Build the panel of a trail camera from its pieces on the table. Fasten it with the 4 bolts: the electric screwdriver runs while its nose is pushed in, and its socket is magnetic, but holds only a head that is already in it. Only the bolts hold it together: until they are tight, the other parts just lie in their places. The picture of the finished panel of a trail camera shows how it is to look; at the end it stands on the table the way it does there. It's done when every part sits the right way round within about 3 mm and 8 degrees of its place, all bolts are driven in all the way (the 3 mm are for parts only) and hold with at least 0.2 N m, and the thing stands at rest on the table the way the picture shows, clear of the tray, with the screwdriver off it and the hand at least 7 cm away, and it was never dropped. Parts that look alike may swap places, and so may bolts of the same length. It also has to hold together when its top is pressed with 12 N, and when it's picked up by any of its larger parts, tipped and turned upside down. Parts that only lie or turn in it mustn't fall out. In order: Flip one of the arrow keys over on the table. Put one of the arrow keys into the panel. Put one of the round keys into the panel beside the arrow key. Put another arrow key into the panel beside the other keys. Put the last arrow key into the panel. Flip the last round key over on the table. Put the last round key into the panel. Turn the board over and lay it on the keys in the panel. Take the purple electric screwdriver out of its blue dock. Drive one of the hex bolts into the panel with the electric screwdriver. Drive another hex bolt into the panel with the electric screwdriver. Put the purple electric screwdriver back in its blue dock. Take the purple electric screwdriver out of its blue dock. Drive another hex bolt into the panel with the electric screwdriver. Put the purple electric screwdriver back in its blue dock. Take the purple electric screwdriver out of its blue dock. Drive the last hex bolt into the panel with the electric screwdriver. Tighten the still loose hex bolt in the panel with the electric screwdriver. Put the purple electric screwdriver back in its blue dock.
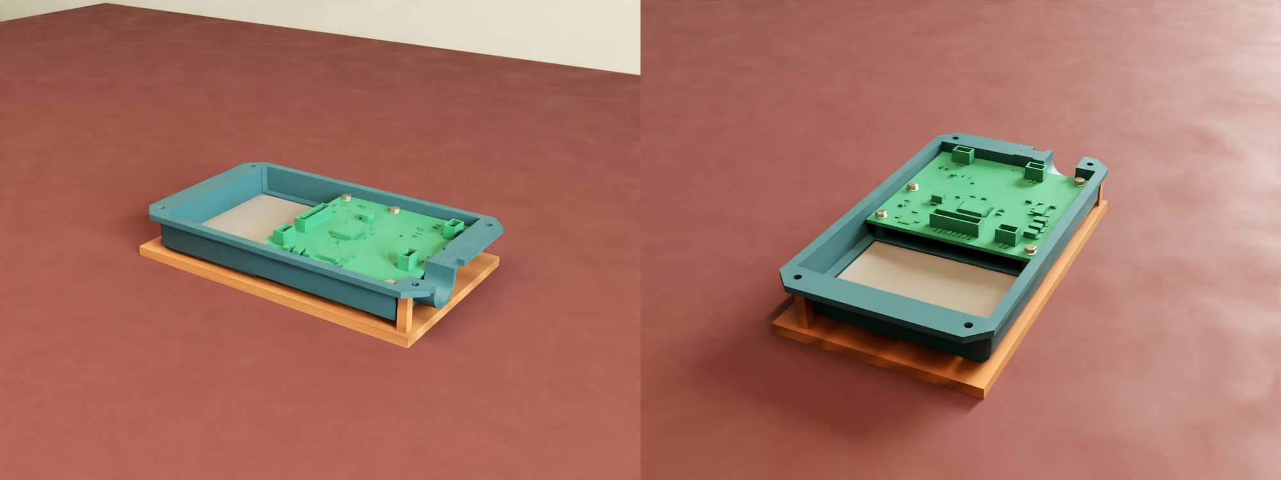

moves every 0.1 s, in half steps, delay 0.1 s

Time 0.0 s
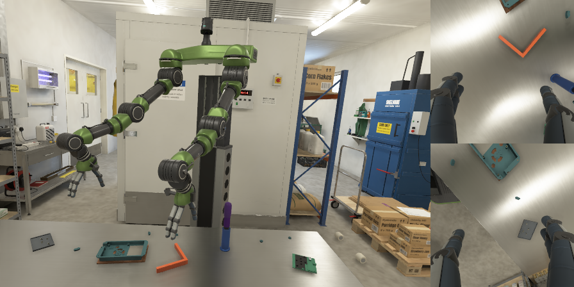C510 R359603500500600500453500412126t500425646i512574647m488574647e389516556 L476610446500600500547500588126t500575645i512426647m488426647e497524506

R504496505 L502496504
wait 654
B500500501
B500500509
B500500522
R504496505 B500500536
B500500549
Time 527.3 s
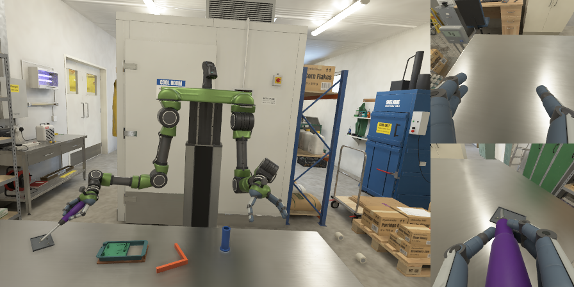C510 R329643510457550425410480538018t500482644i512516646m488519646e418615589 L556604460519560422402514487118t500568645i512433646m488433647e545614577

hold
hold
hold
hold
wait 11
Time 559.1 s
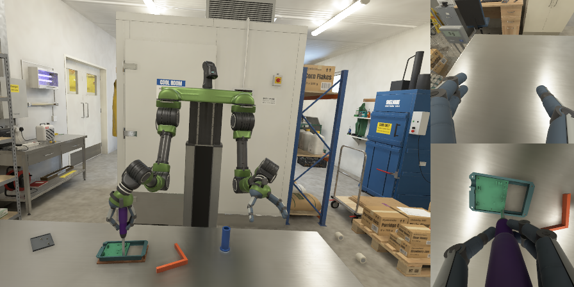C510 R411627467503600500593497538018t500483644i512516646m488519646e428606552 L556604461519560422402514487118t500568645i512433646m488433647e545614577

hold
hold
R500510503
hold
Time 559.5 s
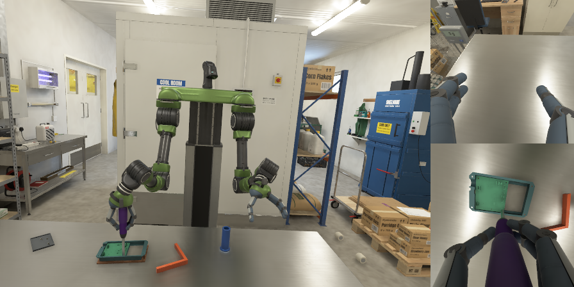C510 R411627467503600500593497538018t500483644i512516646m488519646e428606552 L556604461519560422402514487118t500568645i512433646m488433647e545614577

hold
hold
hold
R499510502
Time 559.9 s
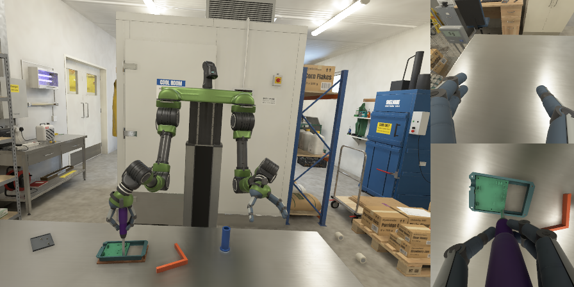C510 R411627467503600500593497538018t500483644i512516646m488519646e428606552 L556604461519560422402514487118t500568645i512433646m488433647e545614577

hold
hold
hold
Rm500475489
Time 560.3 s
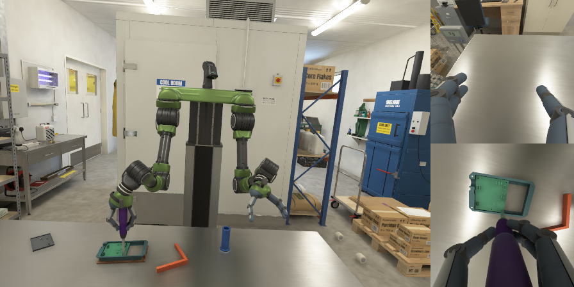C510 R411627467503600501592497538018t500483644i512516646m488520646e428606552 L556604461519560422402514487118t500568645i512433646m488433647e545614577

hold
Rm500475490
R499508504
hold
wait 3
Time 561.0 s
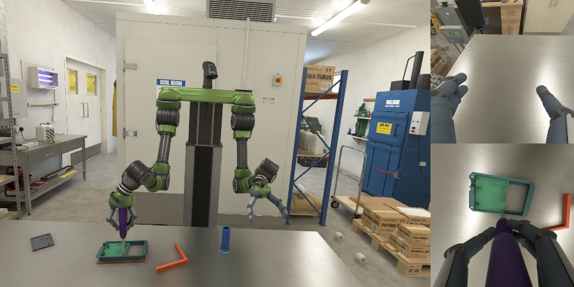C510 R411627467503600500593497538018t500483644i512516646m488519646e428607552 L556604461519560422402514487118t500568645i512433646m488433647e545614577

R500506507497500500500
R499506514493500500500
R497506528482500497500
R494508541472500497500
R492510551464498495500
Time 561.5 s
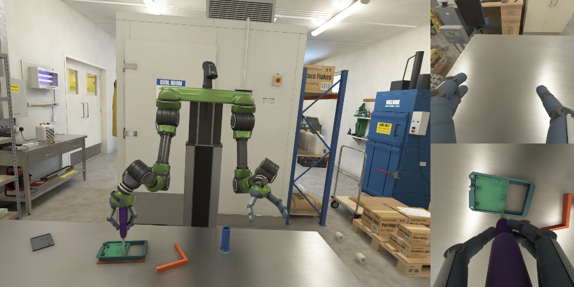C510 R411627468504600497593498538018t500483644i512516646m488519646e428608555 L556604460519560422402514487118t500568645i512433646m488433647e545614577

R492514557459498494500
R491518558456498495500
R492522557456498495500
R493522552461496496500
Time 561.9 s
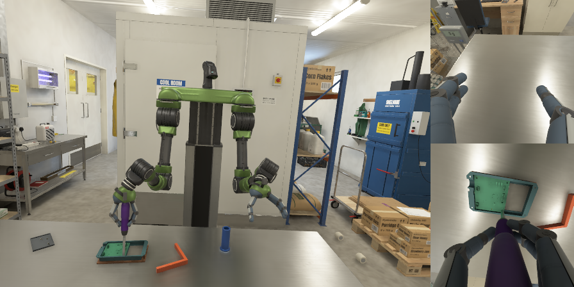C510 R410628477507596472592505538018t500483644i512516646m488519646e428615579 L556604461519560422402514487118t500568645i512433646m488433647e545614577

R494518545465496496500
R496512532475498496500
R497502520
R500490510
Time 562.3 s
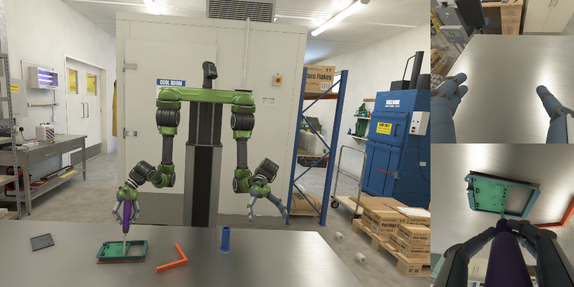C510 R409630483509590457592509539018t500483644i512516646m488519646e429616592 L556604461519560422402514487118t500568645i512433646m488433647e545614577

R498478509
R498462513
R497452520
R497456520i500477489
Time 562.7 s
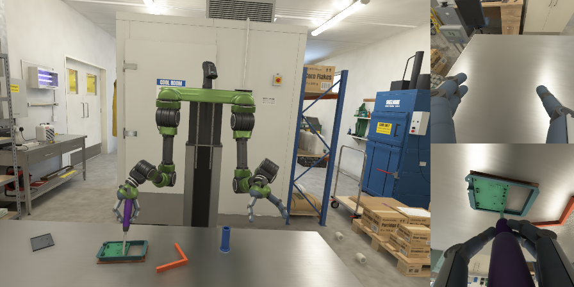C510 R408628484510589455592509538018t500483644i512516646m488519646e430616594 L556604460519560423402514487118t500568645i512433646m488433647e545614577

R497466518
hold
hold
hold
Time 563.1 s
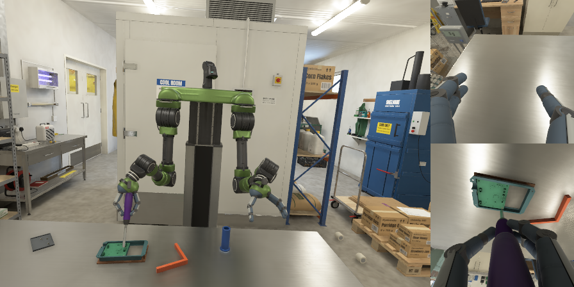C510 R408622487510588454592510538018t500483644i512516646m488519646e430616594 L556604461519560422402514487118t500568645i512433646m488433647e545614577

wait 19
Rm500475489
hold
hold
hold
hold
hold
hold
hold
hold
hold
hold
hold
hold
hold
hold
R500496503
hold
hold
hold
hold
hold
hold
hold
hold
Rt500526488
hold
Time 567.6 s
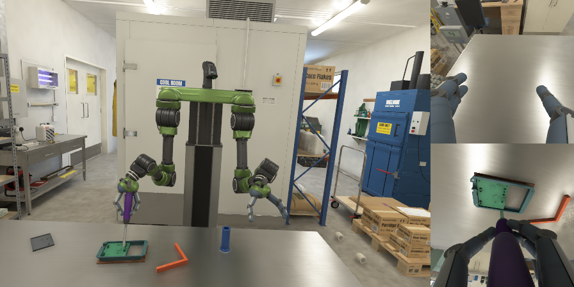C510 R408622487510588454592509538018t500483644i512516646m488519646e430616594 L556604460519560422402514487118t500568645i512433646m488433647e545614577

hold
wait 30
R498496499497502498500
R495494496493508492500
R489490492489516484500
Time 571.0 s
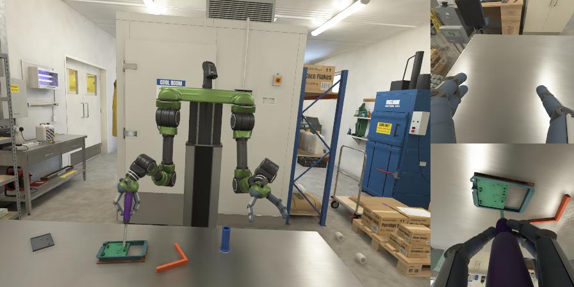C510 R408622486510588454592509538018t500482644i512516646m488519646e430616594 L556604460519560422402514487118t500568645i512433646m488433647e545614577

R482484484482524477500
R472478477477534468500
R464472471472542461500
R458468466468548456500
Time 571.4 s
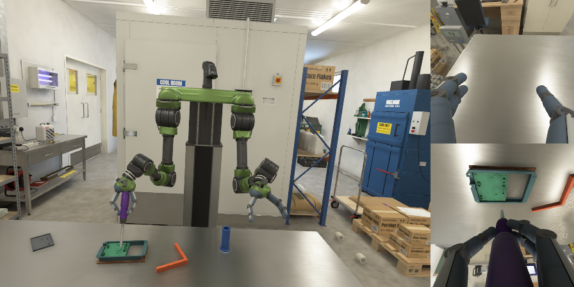C510 R405620483515581444597499524018t500482644i512516646m488519646e429616593 L556604460519560422402514487118t500568645i512433646m488433647e545614577

R452464464466552455500
R446460465464552455500
R441458468464552455500t500526487
R436460472464552455500
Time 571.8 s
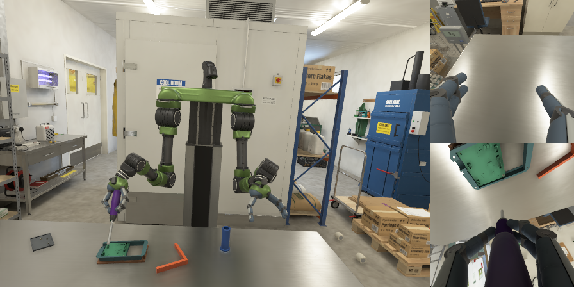C510 R397614476515565425597476498018t500482644i512516646m488519646e428616590 L556604460519560422402514487118t500568645i512433646m488433647e545614577

R431460476465554454500
R424460478465554454500
R420460480465554454500
R416462485464554455500
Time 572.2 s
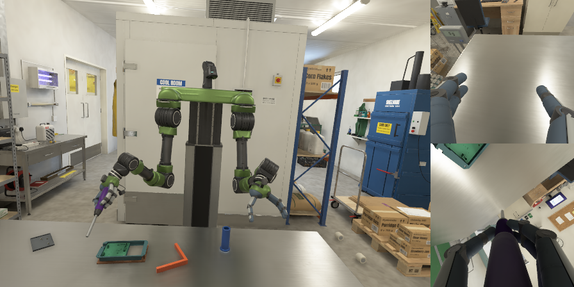C510 R386607471505546411583449478018t500482644i512516646m488519646e427616587 L556604460519560422402514487118t500568645i512433646m488433647e545614577

R416464489464552455500
R412466497464554455500
R410466500464554455500
R409470505465554454500
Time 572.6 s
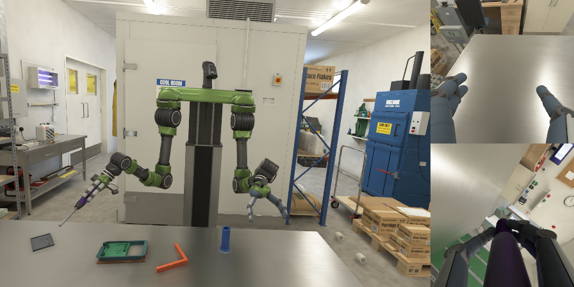C510 R371601469486528405559425470018t500482644i512516646m488519646e424616583 L556604460519560422402514487118t500568645i512433646m488433647e545614577

R408474506465554454500i500478490
R407476511465554454500
R409478515466554455500m500476490
R409482522466554455500
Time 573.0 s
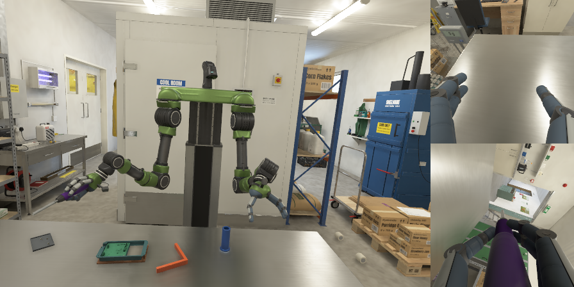C510 R355597469463516408527408473018t500482644i512515646m488519646e421615580 L556604460519560422402514487118t500568645i512433646m488433647e545614577

R409486525466554455500
R410492527466554455500
R413498530468554453500
R416504532468554453500
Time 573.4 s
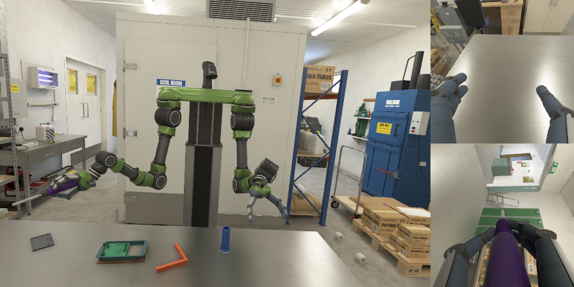C510 R340595473440512421496401488018t500482644i512515646m488519646e417614576 L556604460519560422402514487118t500568645i512433646m488433647e545614577

R420510533468554453500t500527487
R424514535469554452500
R427516538469554452500
R433518540469554452500
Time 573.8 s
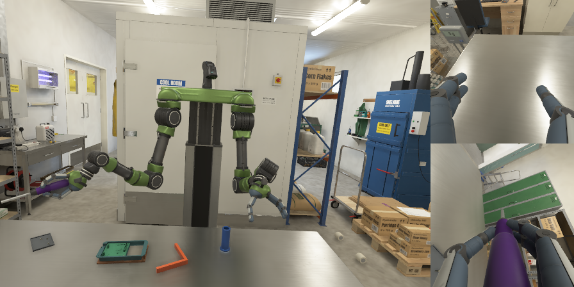C510 R326598478423519439469406511018t500482644i512515646m488519646e412612573 L556604460519560422402514487118t500568645i512433646m488433647e545614577

R437522541470554453500
R446526539472554451500
R451528538473554450500
R460532537473554450500
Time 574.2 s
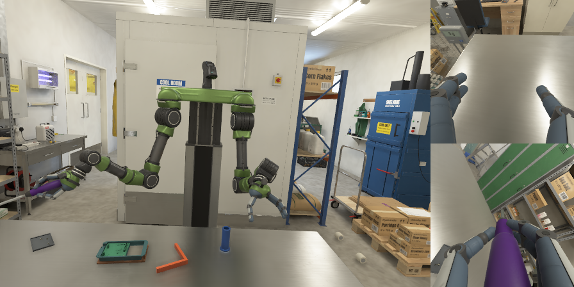C510 R315602485414533460452421538018t500482644i512515646m488519646e407610570 L556604460519560422402514487118t500568645i512433646m488433647e545614577

R462532537473556450500
R471534536476556449500
R475532534476554449500
R483534530477554448500
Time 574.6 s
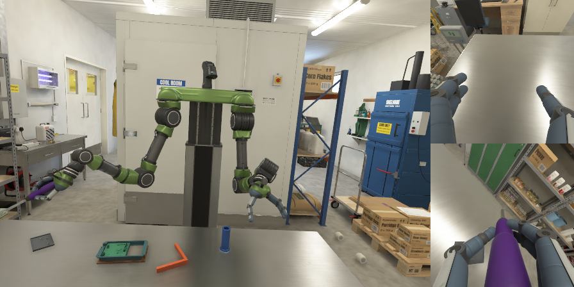C510 R309609491418554481448443564018t500482644i512515646m488519646e402608567 L556604460519560422402514487118t500568645i512433646m488433647e545614577

R489534524478554449500
R496532519480554447500
R501530516480554447500
R505526514480554447500
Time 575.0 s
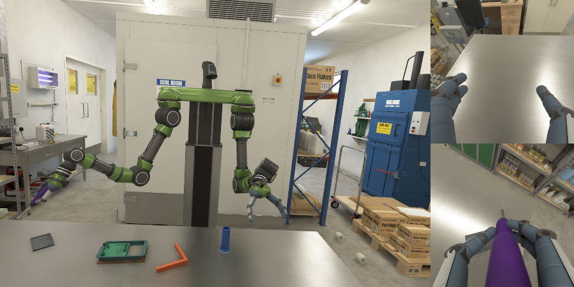C510 R307616495434575496457467584018t500482644i512515646m488519646e396605564 L556604460519560422402514487118t500568645i512433646m488433647e545614577

R509524512482554447500
R514520508484554445500
R518518503485554446500
R520514500485554446500
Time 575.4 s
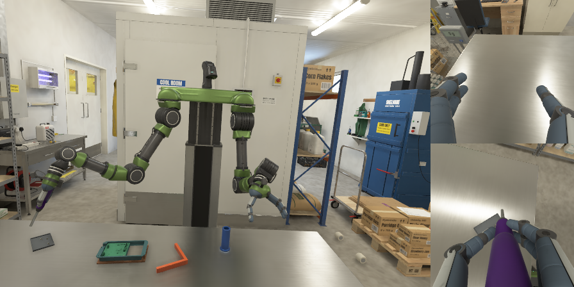C510 R308621496460591504478486597018t500482644i512515646m488519646e390601561 L556604460519560422402514487118t500568645i512433646m488433647e545614577

R521508498487552448500
R521504496490546453500
R518500496492538461500
R512498497494528471500
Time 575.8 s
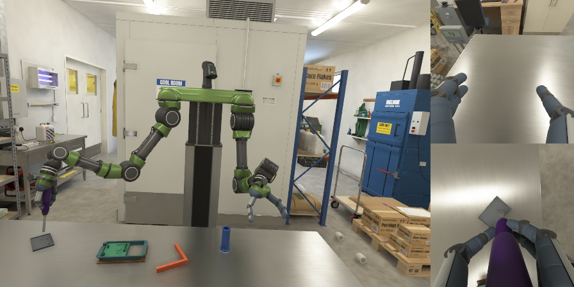C510 R312623496489599506504495600017t500483644i512515646m488519646e384597559 L556604460519560422402514487118t500568645i512433646m488433647e545614577

R510496497494518481500
R507496498498510489500
hold
hold
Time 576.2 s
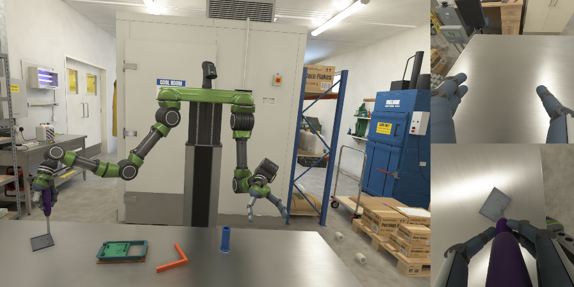C510 R314624495501600504514496599017t500483644i512515646m488519646e382595559 L556604460519560422402514487118t500568645i512433646m488433647e545614577

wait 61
Ri500479491
hold
hold
hold
Ri500479490
hold
hold
hold
hold
hold
hold
hold
hold
hold
hold
hold
hold
hold
hold
hold
hold
hold
hold
hold
hold
hold
hold
hold
hold
hold
hold
hold
hold
hold
hold
hold
hold
hold
hold
hold
hold
hold
hold
hold
hold
hold
hold
hold
hold
hold
hold
hold
hold
hold
hold
Ri500479491
hold
hold
hold
Rt500527486
hold
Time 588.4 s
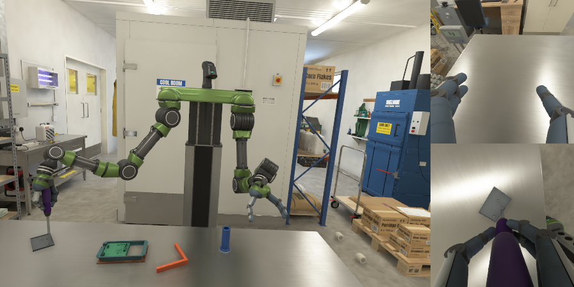C510 R314624495501600504514495599017t500483644i512515646m488519646e381595558 L556604460519560422402514487118t500568645i512433646m488433647e545614577

hold
R500500503
R496508502
R494518501
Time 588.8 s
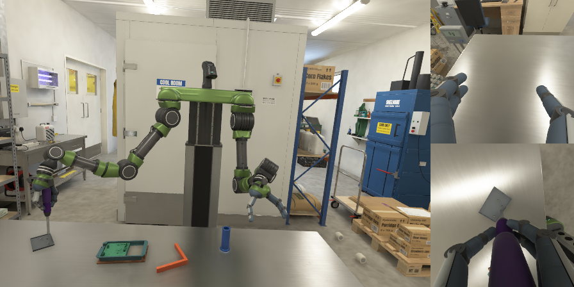C510 R314624495501600504514496599017t500483644i512516646m488519646e381595558 L556604460519560422402514487118t500568645i512433646m488433647e545614577

R490524500t500526487
R492524501
R494520501
R499512502
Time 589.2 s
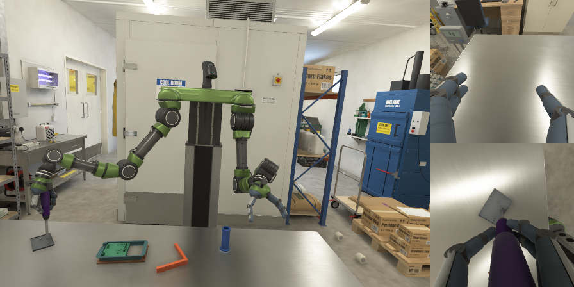C510 R312628495501600505514495599017t500483644i512516646m488519646e381595559 L556604460519560422402514487118t500568645i512433646m488433647e545614577

R502506501
hold
R502498501
hold
